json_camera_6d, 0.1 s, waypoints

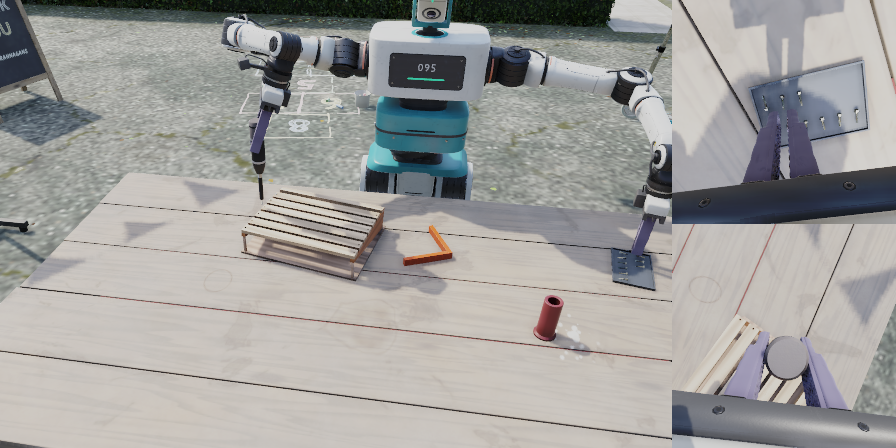R -205 -205 1391, -34 80 49, -11 -55 83, 36. L 774 62 1397, 0 83 56, -44 50 -74, 9. Base. Camera 875, 0 -83 -56
{"right": {"position": [-0.205, -0.205, 1.391], "rotation": [-0.932, -0.229, -0.279, -0.112, -0.552, 0.826], "gripper": 0.036}, "left": {"position": [0.774, 0.062, 1.397], "rotation": [0.897, 0.245, -0.368, -0.442, 0.503, -0.743], "gripper": 0.009}, "base": [0.000, 0.000, 0.000]}

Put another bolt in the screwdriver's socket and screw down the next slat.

{"right": {"position": [-0.205, -0.206, 1.390], "rotation": [-0.930, -0.231, -0.287, -0.118, -0.552, 0.826], "gripper": 0.020}, "left": {"position": [0.773, 0.061, 1.397], "rotation": [0.894, 0.252, -0.369, -0.447, 0.497, -0.744], "gripper": 0.010}, "base": [0.000, 0.000, 0.001]}
